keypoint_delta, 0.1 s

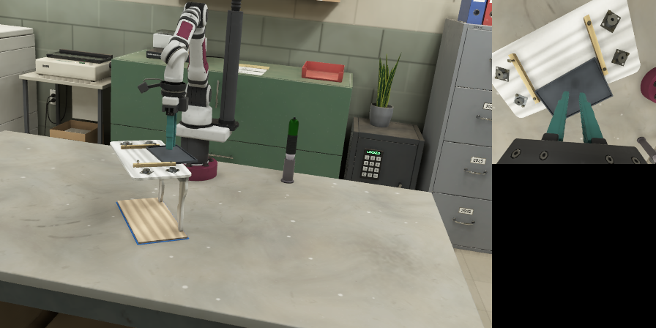R -171 444 1440, 0 100 0, 9 0 100, 20. Camera 669, 3 32 95, 100 -9 0

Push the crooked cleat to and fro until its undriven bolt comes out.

R492500482508500520491500480
